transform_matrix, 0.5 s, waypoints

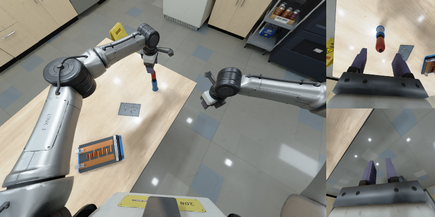R 440 -201 254, 0 0 -100, 44 -90 0, 27. L 661 89 244, 0 -1 -100, -99 17 0, 64. Base. Camera 216 3 734, 36 2 -93, 5 -100 0
right matrix: 0.897 0.442 0.000 0.440 0.442 -0.897 -0.002 -0.201 -0.001 0.002 -1.000 0.254; gripper: 0.027
left matrix: -0.170 -0.985 -0.003 0.661 -0.985 0.170 -0.005 0.089 0.006 0.002 -1.000 0.244; gripper: 0.064
base: 0.000 0.000 0.000

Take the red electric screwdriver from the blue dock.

left matrix: -0.162 -0.987 -0.002 0.661 -0.987 0.162 -0.005 0.089 0.006 0.001 -1.000 0.232; gripper: 0.056
